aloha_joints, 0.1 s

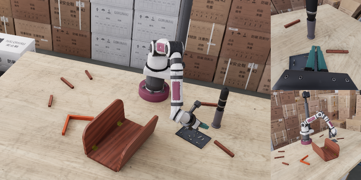R joints -23 55 92 26 84 5, 266 303 69, -58 55 -60, 67 74 3, 6. Camera 1606 226 1195, -79 -16 -59, -25 97 7
[-0.396, 0.968, 1.604, 0.460, 1.459, 0.092, 0.08]

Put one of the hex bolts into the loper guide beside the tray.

[-0.396, 1.177, 1.326, 0.461, 1.724, 0.028, 0.00]
